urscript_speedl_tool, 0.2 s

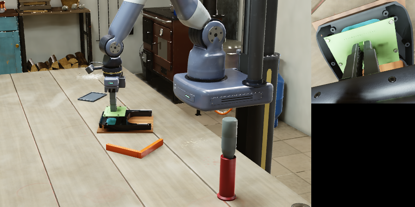R -153 538 1650, 0 100 0, 1 0 100, 6. Base. Camera 604, 0 30 95, 100 1 0

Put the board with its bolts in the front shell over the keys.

speedl(in_tool([0.011, 0.002, 0.024, 0.00, 0.00, 0.00]), a=5)
rq_move(242)
set_base([0.000, 0.000, 0.00])
